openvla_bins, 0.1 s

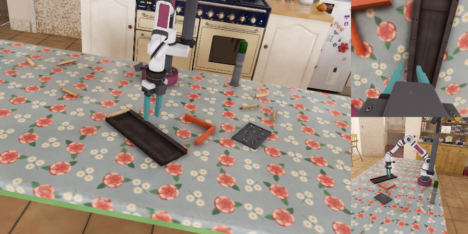R -83 -7 1136, -12 85 52, -73 28 -63, 38. Camera 644, 12 -85 -51

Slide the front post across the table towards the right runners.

128 129 128 127 128 127 108
